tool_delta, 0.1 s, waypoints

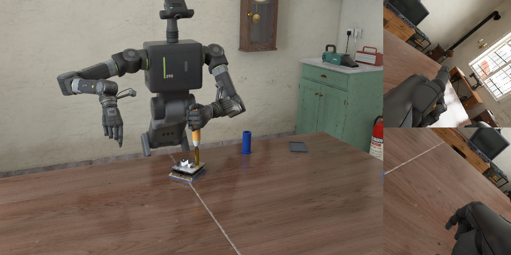R -300 520 1337, 1 100 0, 33 0 -94, 30, tips 16 16 124, 15 78 125, 6 44 74, -10 40 66, -22 39 59. L -52 414 1345, -100 3 -8, -8 -2 100, 0, tips 54 -100 78, 22 -36 71, 5 -31 66, -11 -33 70, -30 -50 78. Base. Camera 671, -1 33 94, 100 2 0

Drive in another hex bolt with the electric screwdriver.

R501500499500500500501t500500500i500500500m500500500r500500499l500500500 L520500499500502501500t501500500i500498495m500497494r500498497l500500499 B500500500
